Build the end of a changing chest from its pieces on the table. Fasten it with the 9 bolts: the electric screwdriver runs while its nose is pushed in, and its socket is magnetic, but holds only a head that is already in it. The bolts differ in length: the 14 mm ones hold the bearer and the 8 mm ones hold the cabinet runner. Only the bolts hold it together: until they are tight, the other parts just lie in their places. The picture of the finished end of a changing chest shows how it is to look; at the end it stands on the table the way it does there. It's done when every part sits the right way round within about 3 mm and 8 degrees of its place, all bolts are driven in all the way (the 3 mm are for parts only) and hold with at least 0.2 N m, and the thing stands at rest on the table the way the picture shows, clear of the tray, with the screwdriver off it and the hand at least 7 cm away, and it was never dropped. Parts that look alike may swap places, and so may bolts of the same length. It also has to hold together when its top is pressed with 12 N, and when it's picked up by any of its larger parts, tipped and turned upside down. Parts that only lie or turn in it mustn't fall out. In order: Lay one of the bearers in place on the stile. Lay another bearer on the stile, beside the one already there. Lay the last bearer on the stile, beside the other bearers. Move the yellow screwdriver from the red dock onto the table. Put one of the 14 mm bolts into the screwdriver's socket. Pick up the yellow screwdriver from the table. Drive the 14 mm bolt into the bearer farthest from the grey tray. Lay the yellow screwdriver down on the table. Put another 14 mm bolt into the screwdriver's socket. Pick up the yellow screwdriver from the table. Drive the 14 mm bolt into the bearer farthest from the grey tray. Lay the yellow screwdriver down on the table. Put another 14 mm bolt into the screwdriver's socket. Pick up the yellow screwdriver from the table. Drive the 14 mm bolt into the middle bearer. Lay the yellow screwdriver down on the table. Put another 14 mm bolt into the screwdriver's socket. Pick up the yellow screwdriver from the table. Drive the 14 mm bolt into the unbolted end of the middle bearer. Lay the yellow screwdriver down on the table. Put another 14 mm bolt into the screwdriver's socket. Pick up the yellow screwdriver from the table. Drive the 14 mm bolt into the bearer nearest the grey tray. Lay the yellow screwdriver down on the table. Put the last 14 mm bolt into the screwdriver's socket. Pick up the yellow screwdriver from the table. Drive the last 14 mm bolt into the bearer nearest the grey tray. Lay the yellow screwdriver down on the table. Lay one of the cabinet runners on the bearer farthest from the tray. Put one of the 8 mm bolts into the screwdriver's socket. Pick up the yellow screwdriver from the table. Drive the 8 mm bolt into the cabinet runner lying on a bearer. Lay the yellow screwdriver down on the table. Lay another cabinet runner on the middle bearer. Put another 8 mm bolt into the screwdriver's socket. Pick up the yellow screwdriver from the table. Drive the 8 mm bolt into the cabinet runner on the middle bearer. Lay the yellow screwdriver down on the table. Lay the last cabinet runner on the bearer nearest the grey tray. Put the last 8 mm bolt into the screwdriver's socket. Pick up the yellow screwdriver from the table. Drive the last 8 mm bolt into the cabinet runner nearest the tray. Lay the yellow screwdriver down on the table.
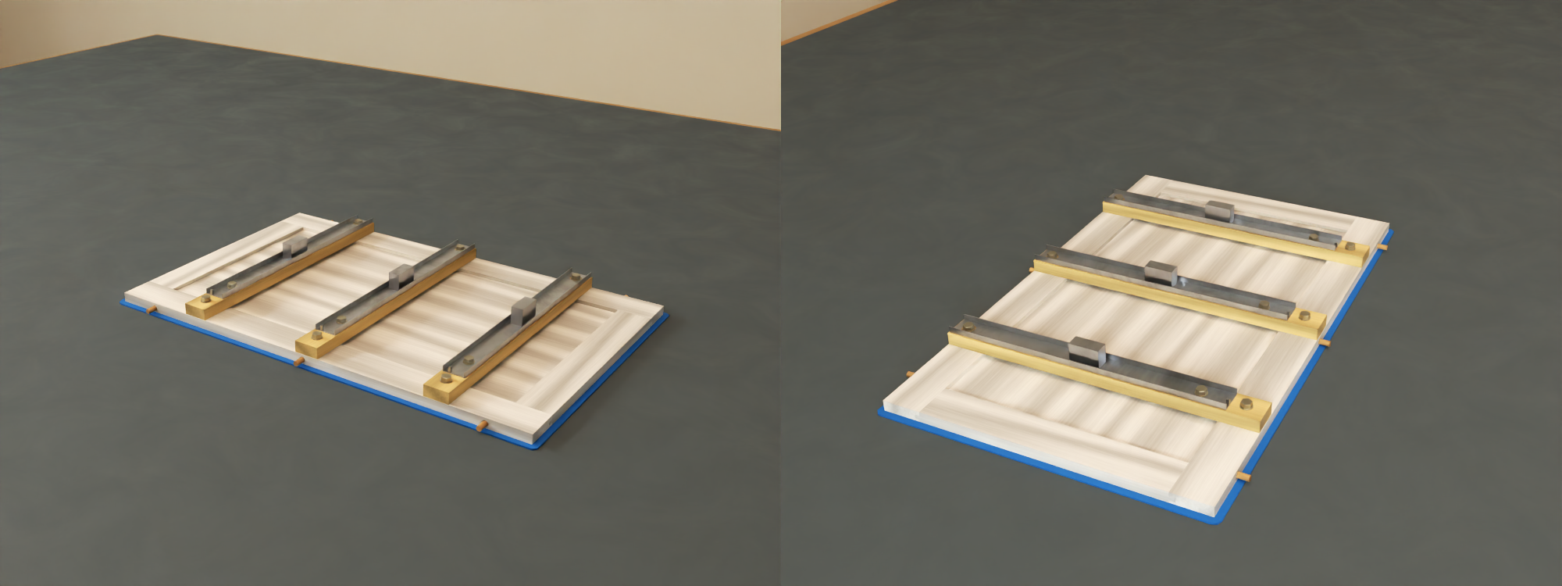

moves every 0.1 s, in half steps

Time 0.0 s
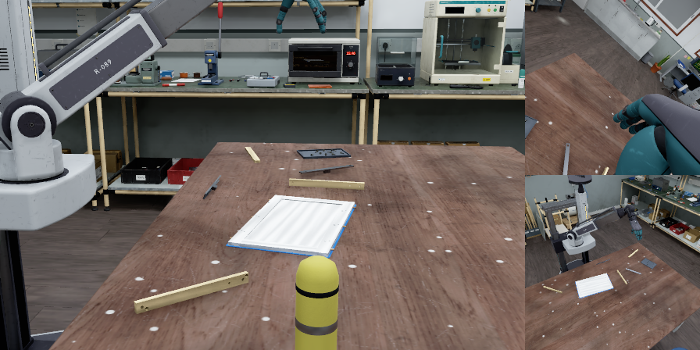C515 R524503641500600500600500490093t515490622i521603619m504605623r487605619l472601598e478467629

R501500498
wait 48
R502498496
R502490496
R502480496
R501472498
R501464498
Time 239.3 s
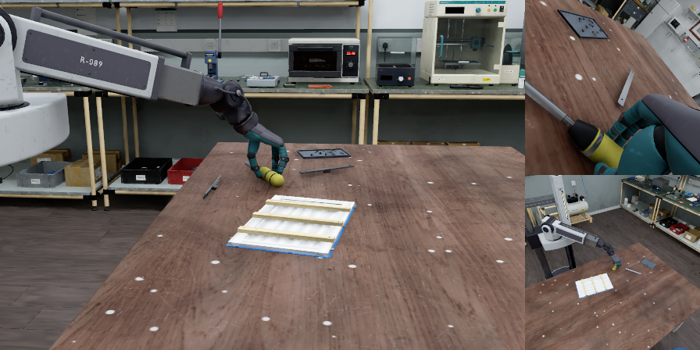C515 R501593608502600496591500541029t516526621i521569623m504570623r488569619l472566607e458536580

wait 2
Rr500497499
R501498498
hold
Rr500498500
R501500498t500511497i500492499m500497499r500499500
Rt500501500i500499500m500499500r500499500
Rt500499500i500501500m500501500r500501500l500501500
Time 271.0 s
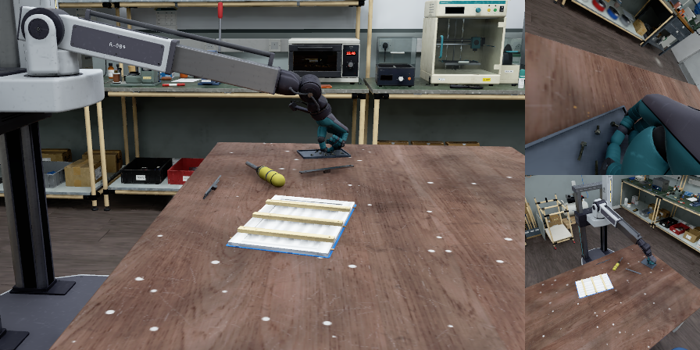C515 R551600685497599484578512561000t518543602i520554601m507532572r492528566l483531557e509541672

Rm500501498r500500497
hold
Ri500497499
hold
hold
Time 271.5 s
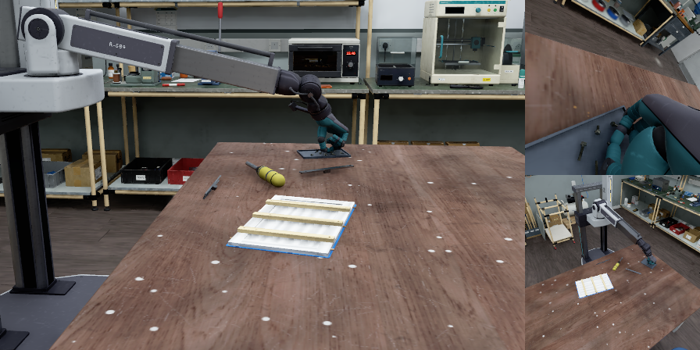C515 R551600685497599484578512561000t518542602i520554601m507533570r492528564l483531556e509541672

hold
R501504498
R501498498t501503499i500498500
R501490498
R501482498
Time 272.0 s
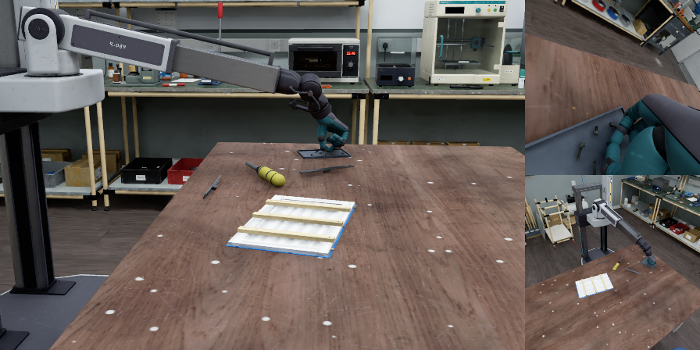C515 R551599685497599484578512561000t518542602i520554602m507533570r492528564l483531556e509540672

R499480497t500504499
R498480499r500501499
R500482500m500500501
Rl501500502
R501496498
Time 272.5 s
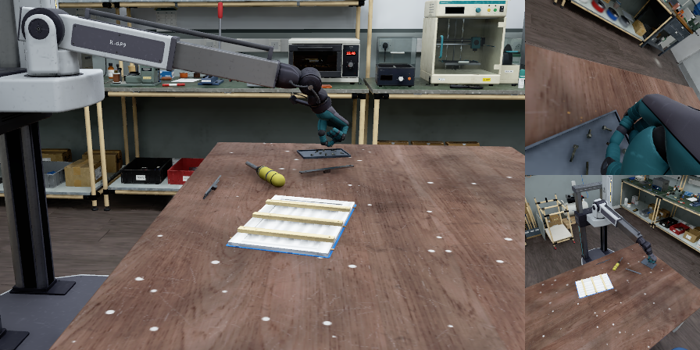C515 R551595685497599484578513561000t518543603i520554603m507532571r492529564l483531557e509536672

Rt500502498m500500501
hold
Rm500500501r499500499
Rl500500502
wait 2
R501496498
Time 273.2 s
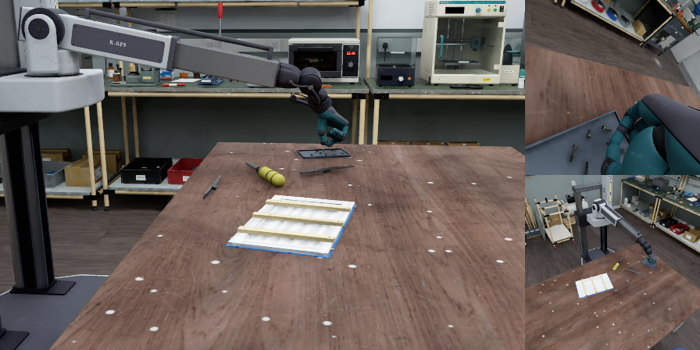C515 R551595685497599484578512561000t518543603i520554603m507532572r492529565l483531558e509536672

R501488498t501503498
R497480496m500500501
R491474491501500503500
R480476481500502504500
R469486473501504507500
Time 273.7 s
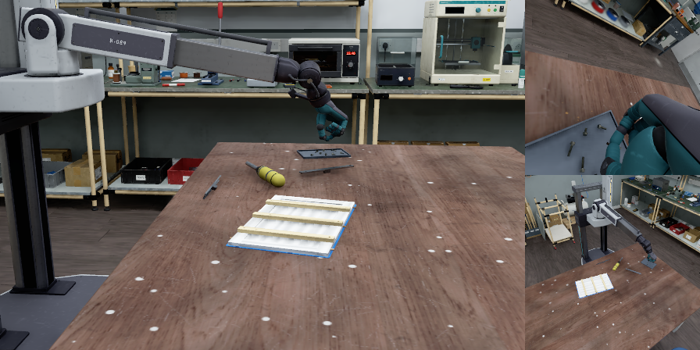C515 R549590683495599484578514561000t518543603i520554603m507532572r492529565l483531558e507532671

R463494467500506509500
R459498461500506509500
R457500460500506509500
R456500462502506510500
R457500460501506512500
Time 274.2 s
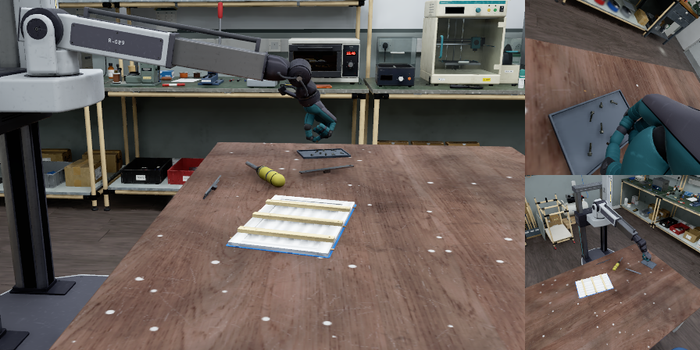C515 R537589674487598485580519557000t518543603i520554603m507532573r492529565l483531558e499530663

R457500460501506512500r500500499
R459500461502506510500
R457500460502506510500
R457500460501506512500
R456500462499506511500
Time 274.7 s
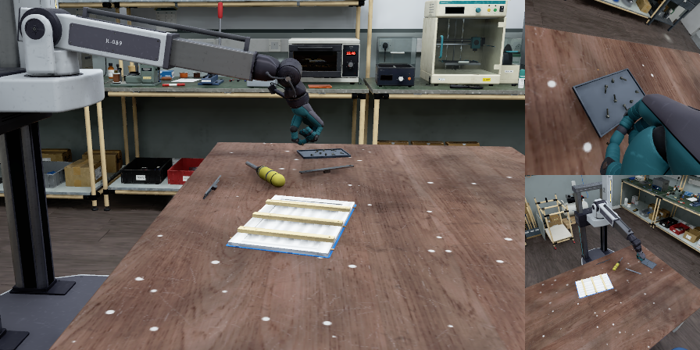C515 R525589664477596487581526552000t518543603i520554603m507532573r492529565l483531558e492529654

R456500462500506509500
R456500462502506510500
R457500460502506510500
R457500460501506512500
R457500460501506512500
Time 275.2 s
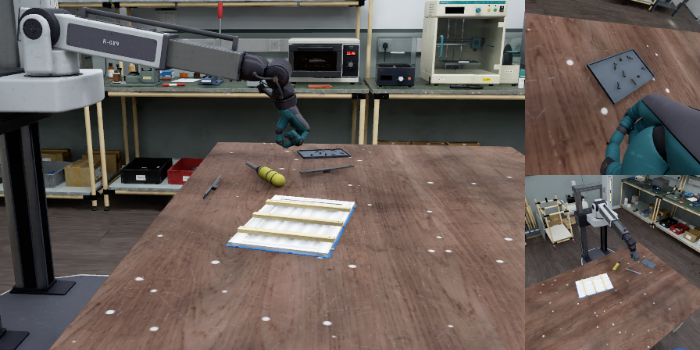C515 R513589654468594490581533548000t518543603i520554603m507532573r492529565l483531558e484528646

R459502461502506510500
R458502463502506510500
R457500460502506510500
R456500462502506510500
R460500464502506510500
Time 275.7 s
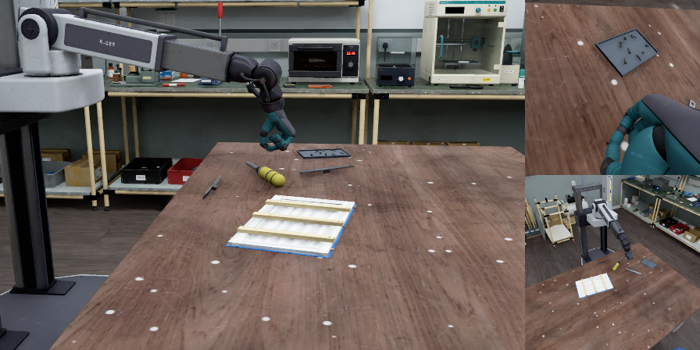C515 R502589645461592493581538544000t518543603i520554603m507532573r492529565l483531558e477528637

R462500465502506510500
R462500465502506510500
R463502467503504508500
R466506469503504508500
R475508478
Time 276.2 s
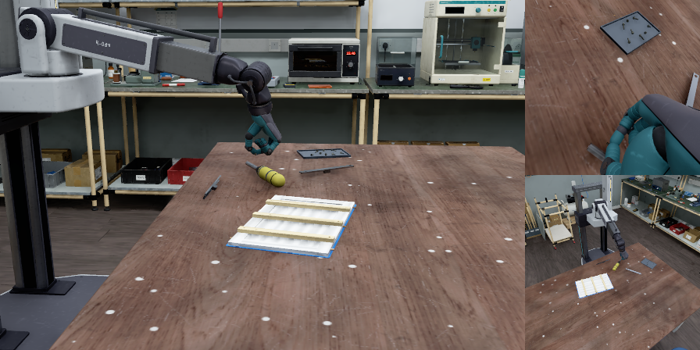C515 R491590635453588498580544541000t518543603i520554603m507532573r492529565l483531558e470529629

R487508486500502504500
R495506493
hold
hold
hold
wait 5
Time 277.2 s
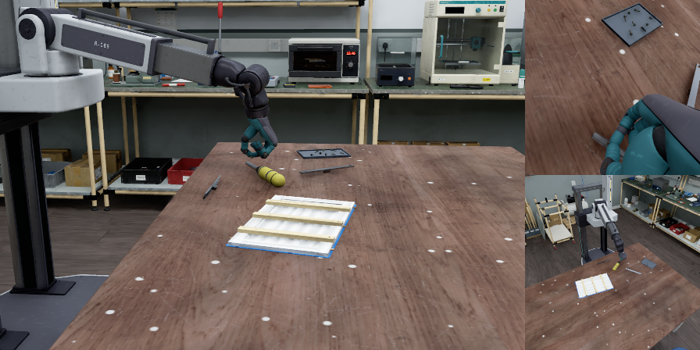C515 R489591633451587498580545540000t518543603i520554603m507532573r492529565l483531558e469530627

R499500502499500502500
R499502506497500505500
R496502512497500510500
R494504517495500515500
R494506521491500518500
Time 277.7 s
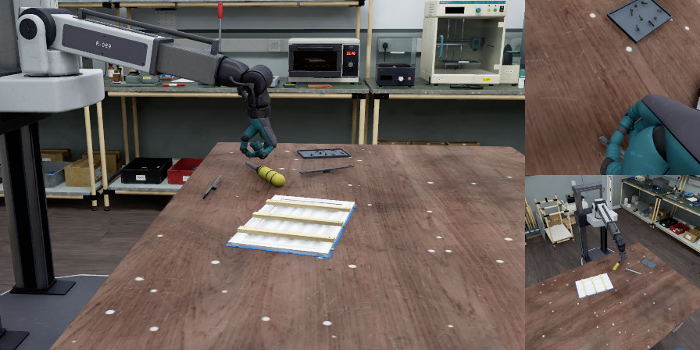C515 R487591636444583495575553538000t518543603i520554603m507532573r492529565l483531558e472530630

R493506523491500518500
R493506523494500517500
R492508521495500515500
R494512517495500511500
R495516513497500505500
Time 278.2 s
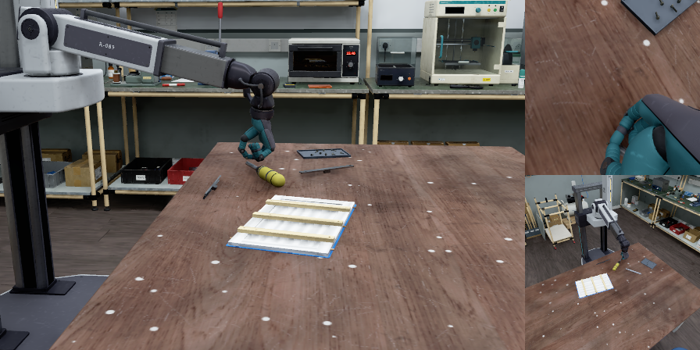C515 R485593641434575491568564535000t518543603i520554603m507532573r492529565l483531558e476533638

R498518508
R500516500
R502510496
R503504495
hold
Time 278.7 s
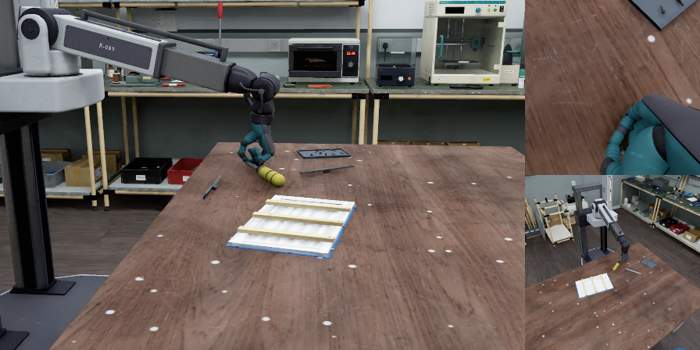C515 R485596642434574491568565535000t518543603i520554603m507532573r492529565l483531558e477536639

hold
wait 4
Rt500504497i500497498
R502502496499500502500t501505496i501496497m500500499r500500498l501500500
R505502496m500500498
hold
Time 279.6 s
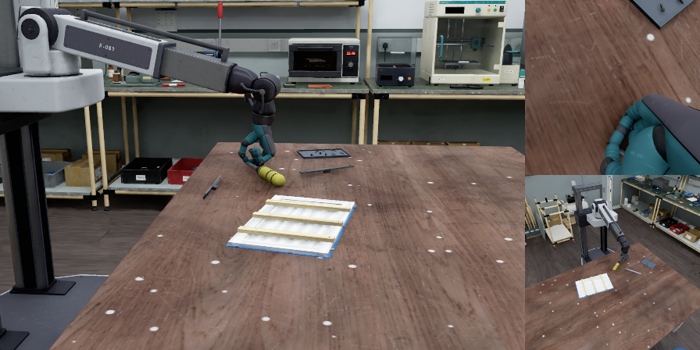C515 R485596641433574490567565534000t519543603i520554602m507532571r492529565l483531557e477536638

R502500496m500500498r500500498l501500500
R500498496
Rt500505497
R501498498
R501498498501500498500
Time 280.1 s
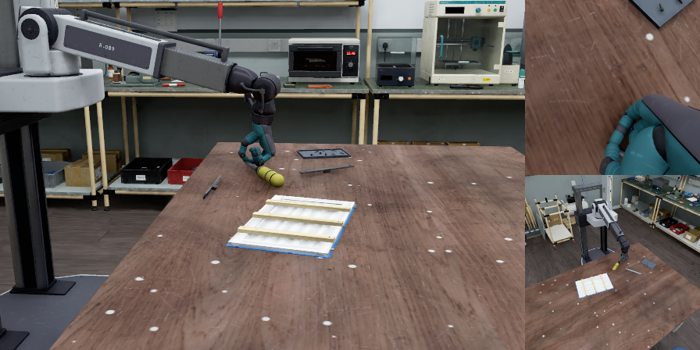C515 R485596641433574490567565534000t519543603i520554602m507532570r492529564l483531557e477536638

R501500498505500491500
R499500497507500486500
R499500497509500482500
R501502498510500480500
R501500498510500480500i500496498
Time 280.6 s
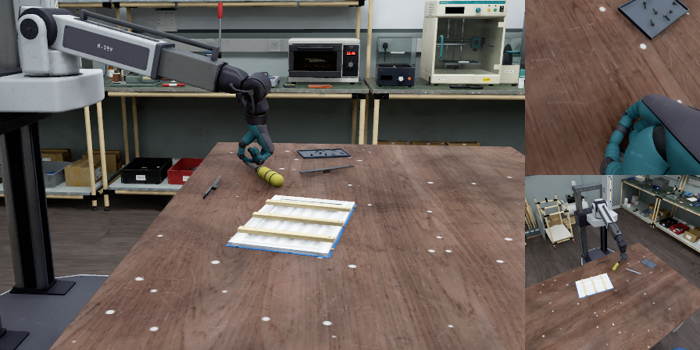C515 R485597641445583496576552539000t519543603i520554602m507532570r492529564l483531557e471535635

R501498498508500479500
R499498497508502479500
R499498497509502482500t500506496
R497500496509500482500
R497502496510500480500
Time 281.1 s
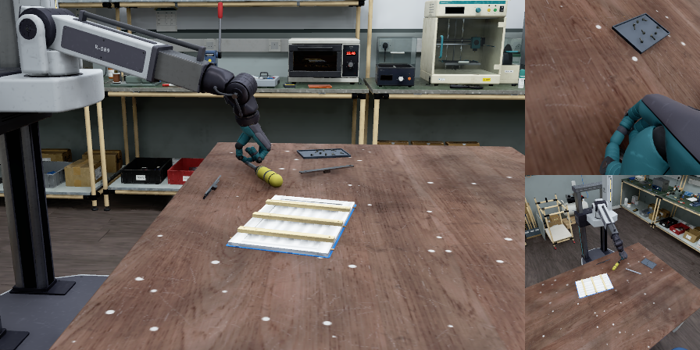C515 R486596641459591502583537542000t519543603i520554602m507532570r492529564l483531557e462535632

R499502497508500479500
R501502498507500481500
R503500499509500482500
R503500499510500480500
R501500498510500480500
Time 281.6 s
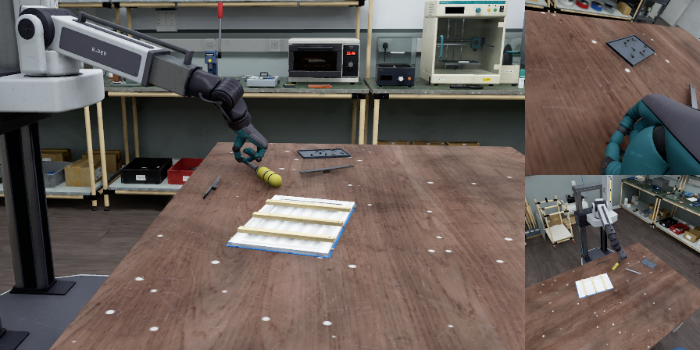C515 R486597641476597510588518544000t519543603i520554603m507532570r492529564l483531557e453537629

R498498499510500480500
R497500496507500481500
R497502496507500481500
R498504499510500480500
R501502498510500480500
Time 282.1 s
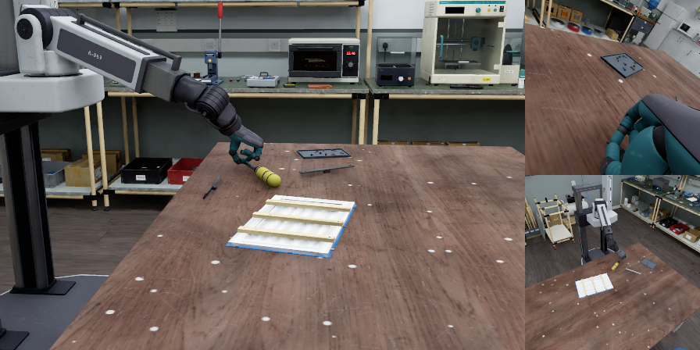C515 R486597641495598518589496545000t519543603i520554603m507532570r492529564l483531557e445541626

R503502499509500482500
R503500499509500482500
R501500498510500480500
R499500497510500480500
R499500497510500480500
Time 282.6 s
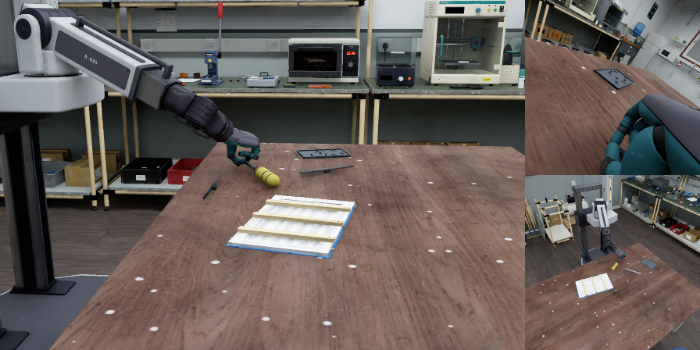C515 R487597641512596527587477544000t519543603i520554603m507532570r492529564l483531557e438546623

R499502497507500481500
R499504497507502481500
R501502498510500480500
R503502499510500480500t499505495
R503502499509500482500
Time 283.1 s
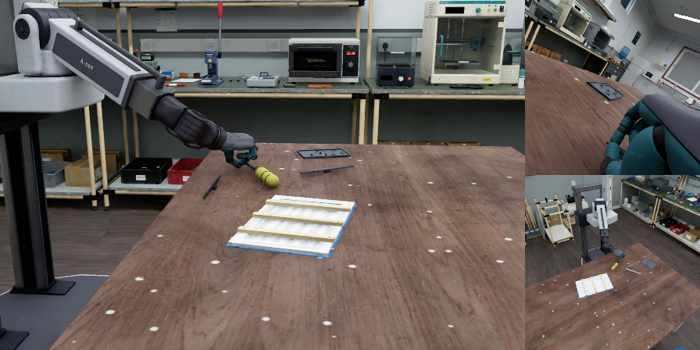C515 R487597641529590534581458541000t519543603i520554603m507532570r492529564l483531557e433552621

R501500498509500482500
R499500497508500484500t499506496
R499500497505500489500
R501502498
hold
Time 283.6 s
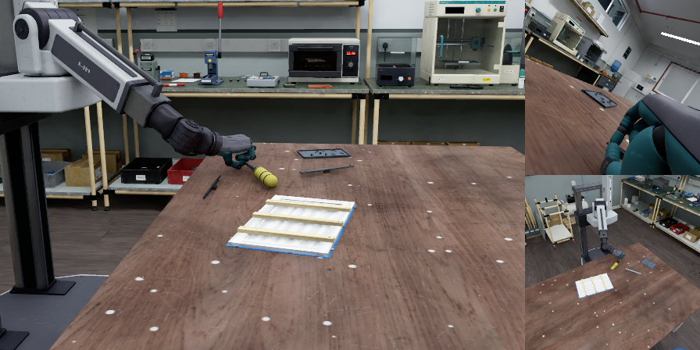C515 R487597641538584538576448539000t518543603i520554603m507532570r492529564l483531557e430557619

hold
hold
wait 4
R502502501t499504496i500497498
R500500504t499503497i500498499
R497500510m500500502l500500502
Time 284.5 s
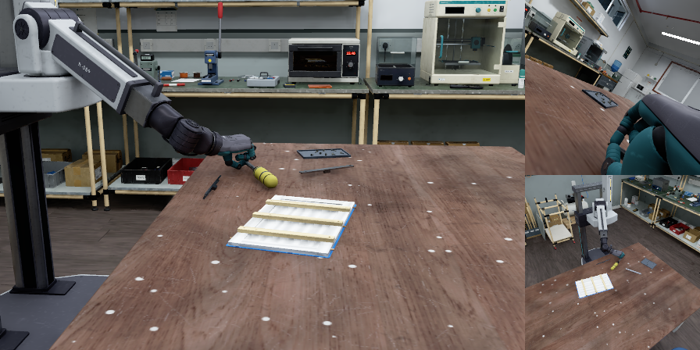C515 R487597642538585538577449539000t517543603i520554603m507532570r492529564l483531557e430557620

R495500511t500502498i500499499m500500503r499501500l500500503
R495500511i500499500m500501505r499501502l500500504
R496502512m500501505r499501503l501500504
R497502510t500501499m500501504r500500503l501500504
R497500510t500500501m500501504r500500502l501500504
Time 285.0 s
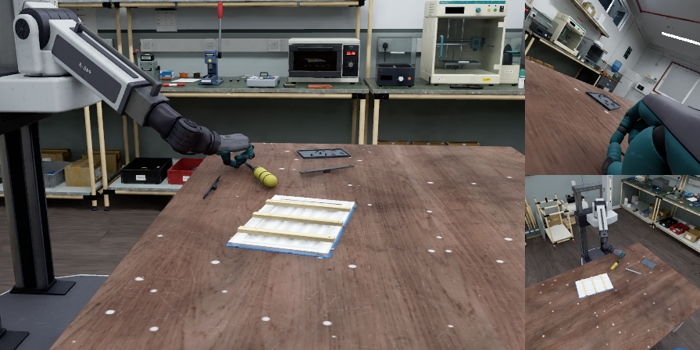C515 R486597645538585538577449539000t517544602i520554603m507533576r492530569l483531561e429557622

R498500508r500500501
R501500498m500500503r500500501l500501503
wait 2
Rm499501501
Rl501500501
hold
Rr499500500
Ri500500499
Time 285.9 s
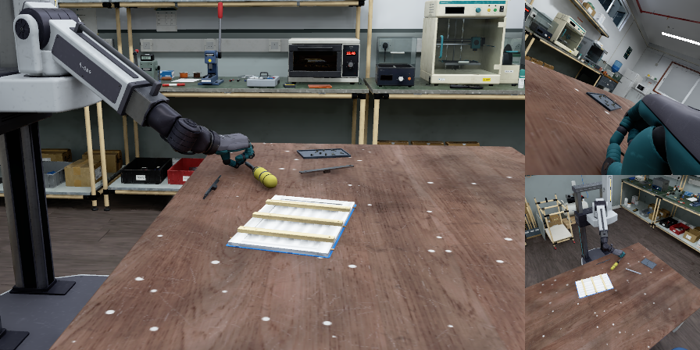C515 R485597645538585538577449539000t517543603i520554603m506534580r492530572l483531564e429557623

R502494501t501498501i500502500m500500502r500500501l500500502
R502486501t500493501i499506501m500501504r500501503l500500504
R501474503499500502500t500490502i499508502m500501505l500500505
R502468501496500503500t500497501i500502501m500501504r500501503
R504472497494502508500t500497500i500502501m500501503r500501503l500501502
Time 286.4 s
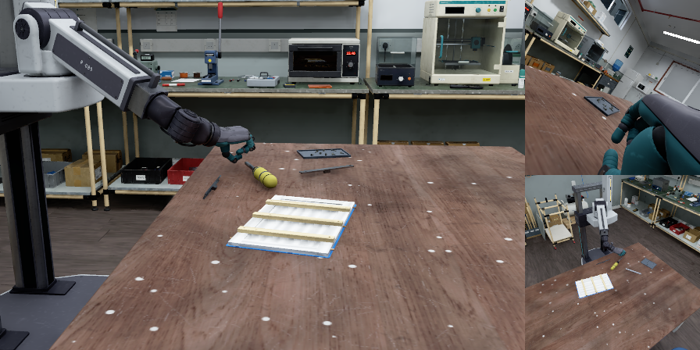C515 R485591645536586536578451539000t517536605i519559604m506535585r492531576l482531568e428552623

R507480490490502511500t500496500i499504501m500501502l500501502
R511486488487504512500t500492501i498508501
R512488486486504513500t499490500i498510501l500501502
R510488485486504515500t499490501i498511500
R512488486486504515500t499491502i499509500
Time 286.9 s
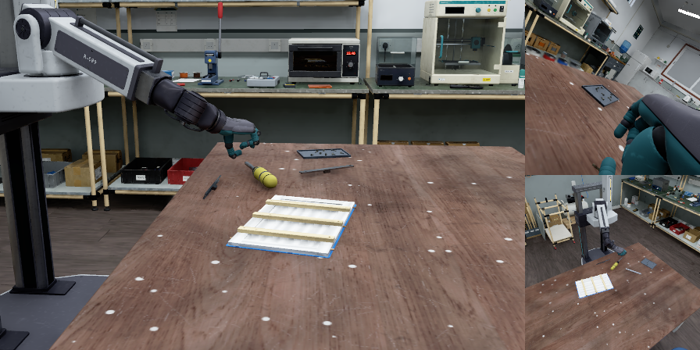C515 R487588641526593524584466542014t517525605i517572605m506536587r492532578l482532570e432542625

R512490486486504515500t500494501
R512492486486504515500t500497500
R510490485486504515500
R510490485487502516500
R512490486487502516500
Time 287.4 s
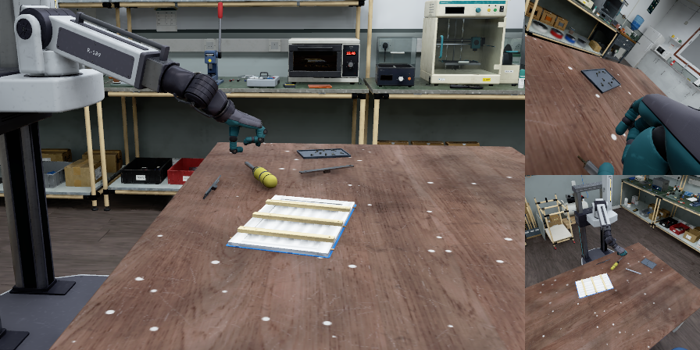C515 R489585638514598513589481542020t517521605i517575605m506536587r492532578l482532571e438534626

R512490486486504515500
R510490485486504515500
R512492486488504514500
R510494489490502511500
R505496494494502508500
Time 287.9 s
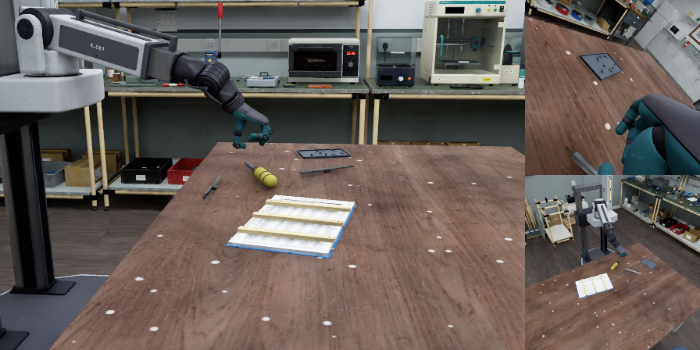C515 R491583633501600501591499541020t517521605i517575605m506536587r492532578l482532571e444528627

hold
hold
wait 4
R501500498i500500501
Rt500497504i500505506m499503504r499500502
Rt502489511i500514513m498513521r499503517l500502508
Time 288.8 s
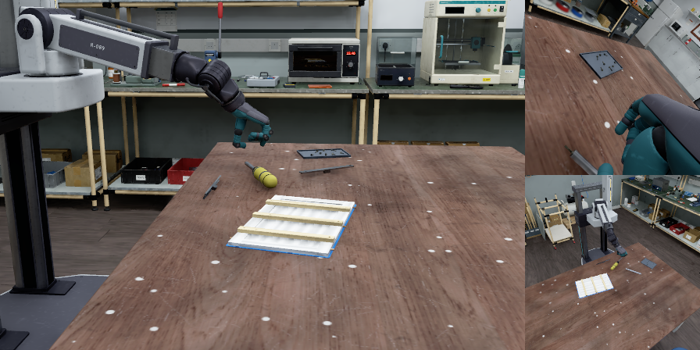C515 R491583633500600500591500540024t517519607i517578609m506538589r491531579l482532571e445527628

Rt501478515i502523513m498540535r496529539l496517527
Rt497475512i504522507m498560531r496556541l491545533
Rt497480506i505514501m499554516r496567524l489560522
Ri503506499r500549505l494552504
Rt500495500m500514499r501522498l498529494
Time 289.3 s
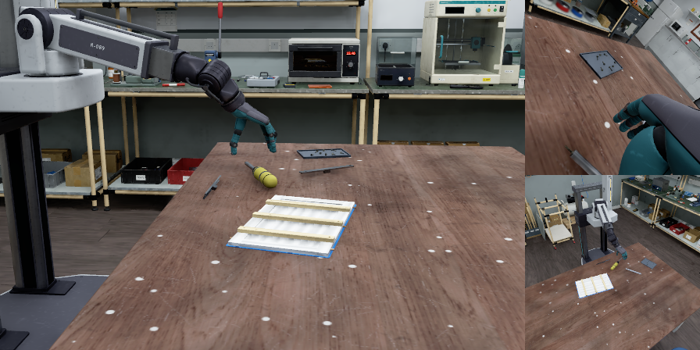C515 R492583633500600500591500540093t515491622i521603619m504601623r487600621l471594603e445527628

Ri500501500r501509498l501513494
Rt500499500l500505497
R504500497t500505500i500498501m500496500r500499499l500497502
R505500489t500508500i500494502m500492500r500494499l500492504
R511500479t500511500i500491503m500489500r500491499
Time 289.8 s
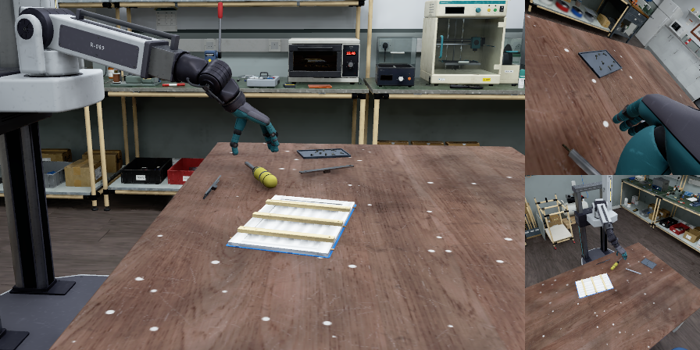C515 R492583632500600500592500540089t515496622i521600620m504599623r488600620l472595602e446527627

R515500465t500511500i500491502m500489500r500490499l501494503
R520502456499498502500t500511500i500492502m500489500r500489500l501494502
R523502451t499511500i500491502m500489500r500489500l500492503
R525500447i500490501m500495500r500494500l500497501
R524500449t499500500m500496500r500495500
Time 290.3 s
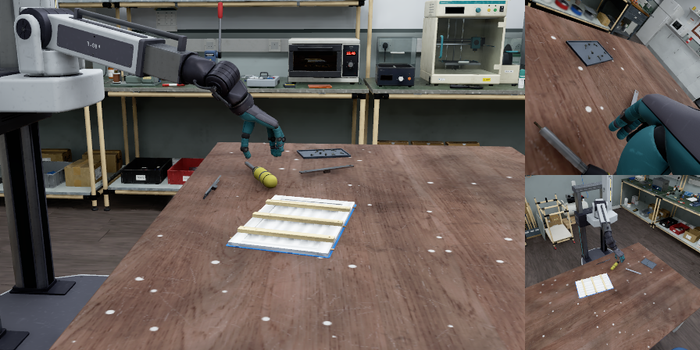C515 R498583620499600500591500541059t515511622i521585623m504585623r488586619l472587605e452528617

R523500451t500499500i500496500l500498501
R522500453t500499500
R518500460t500503500
R515500471t500502500i500498500m500499500
R509500482t501507499i500496500m500497499
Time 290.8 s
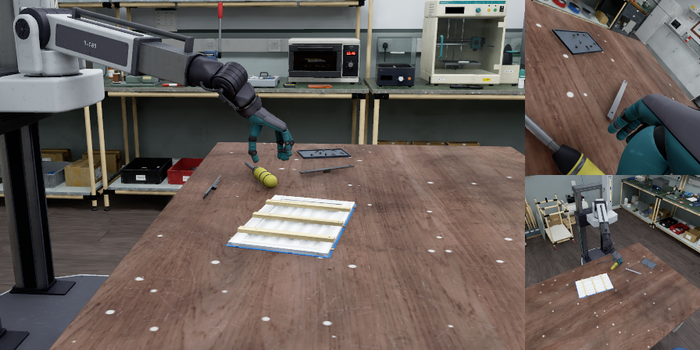C515 R502583610499600500591500541056t515511622i521582623m504583623r488584619l472585606e457528607

Rt500501500i500501500m501500500
Ri500502500m500501500
hold
Rt500499500
hold
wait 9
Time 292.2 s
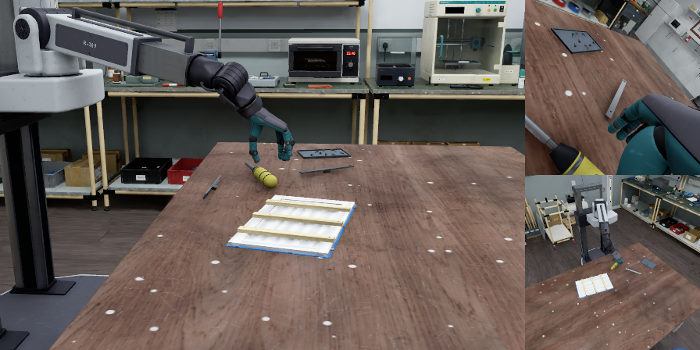C515 R502583609500600500591500541056t515512622i521583623m504583623r488584619l472585606e458528606

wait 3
R501502498
R497506496500502500500
R493514496500506500500
R488526494501510498500
R485534490501514498500
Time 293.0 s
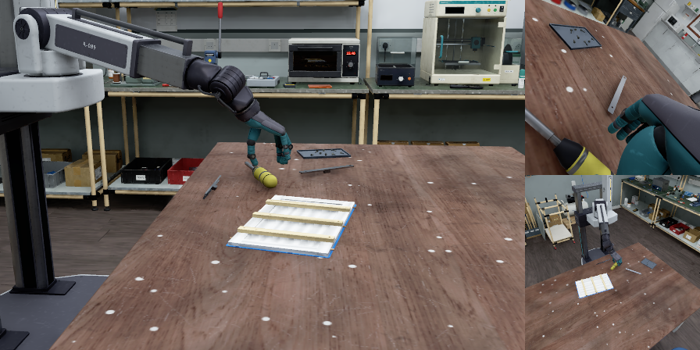C515 R501586608500600500593500537056t515512622i521583623m504583623r488584619l472585606e455531606

R487536491500512500500
R491534495
R496528498498502499500
R501518498
R501508498
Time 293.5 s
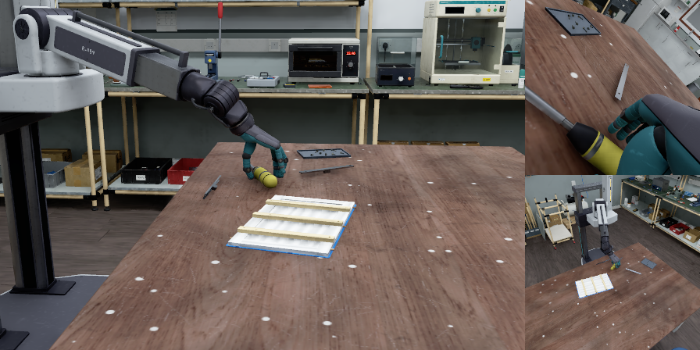C515 R499594607501600500595499532056t515512622i521583623m504583623r488584619l472585606e453537607

hold
hold
hold
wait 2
Rt500501500i500499500m500498500r500498500l500498500
Rt500504500i500496500m500495500r500495500l500495501
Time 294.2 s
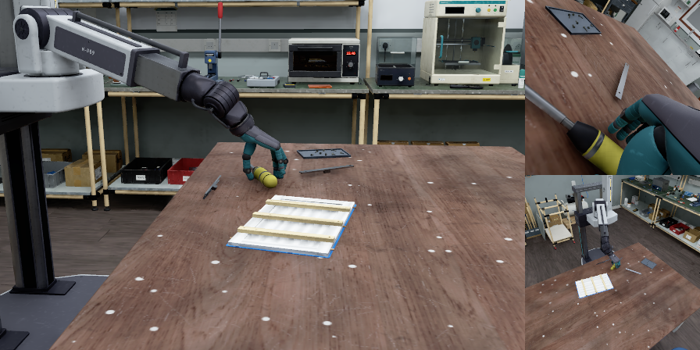C515 R499594607501600500595499532055t515513622i521583623m504583623r488583619l472583606e452537607

Rl500497501
Rt500504500i500496500m500495500r500495500l500501500
Ri500496500m500495500r500495500l500499500
Ri500496500m500495500r500495500l501496501
Rt500502500i500495500m500495500r500495500l501497501
